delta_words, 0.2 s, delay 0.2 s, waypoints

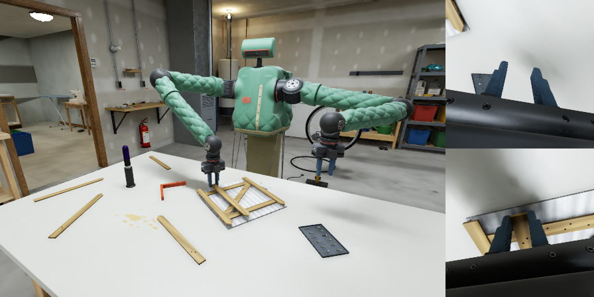R -48 505 984, 0 100 0, 87 0 49, 26. L 420 370 822, 0 100 1, 100 0 2, 38. Base. Camera 539, 0 31 95, 100 0 0

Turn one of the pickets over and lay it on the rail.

R left 2 down 8 tipaway 0 close 26 L down 1 tipaway 0 B500500500
